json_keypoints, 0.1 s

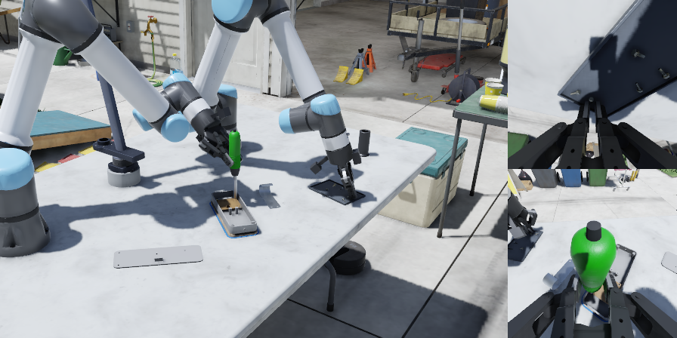R 360 77 147, 79 -8 -61, -10 -100 1, 31. L 631 313 30, 32 16 -94, -44 90 0, 8. Camera 1243 -1134 758, -51 76 -40, 83 56 2
{"right": {"points": [264.8, 86.5, 219.5, 362.2, 102.4, 146.6, 357.2, 51.2, 146.9]}, "left": {"points": [592.9, 294.2, 142.6, 624.9, 325.8, 30.5, 637.1, 300.6, 30.4]}}

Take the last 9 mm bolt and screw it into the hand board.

{"right": {"points": [264.7, 86.6, 219.7, 361.4, 98.1, 146.6, 357.4, 56.6, 146.6]}, "left": {"points": [592.9, 294.2, 141.9, 625.9, 323.6, 29.7, 635.9, 303.0, 29.6]}}
